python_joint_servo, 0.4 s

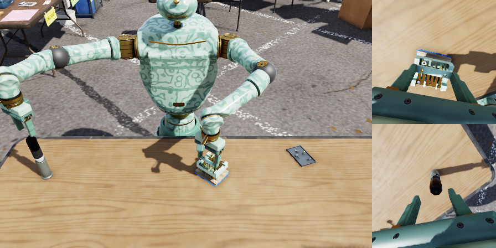R joints 112 59 -90 52 -136 126 -20, 547 -560 1019, 0 0 -100, -51 -86 0, 60. L joints 107 22 -110 81 124 -87 -140, 565 120 871, 0 0 -100, -67 -75 0, 73. Torso joints 261. Base. Camera 1357 21 1695, -78 1 -63, 1 100 0
right.servo_j([1.955, 1.037, -1.571, 0.915, -2.368, 2.191, -0.356])
right.gripper.move(0.060)
left.servo_j([1.863, 0.389, -1.924, 1.410, 2.160, -1.518, -2.447])
left.gripper.move(0.073)
torso.move(0.261)
base.move(0.000, 0.000, 0.000)

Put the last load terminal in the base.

left.servo_j([1.842, 0.388, -1.924, 1.407, 2.138, -1.501, -2.450])
left.gripper.move(0.063)
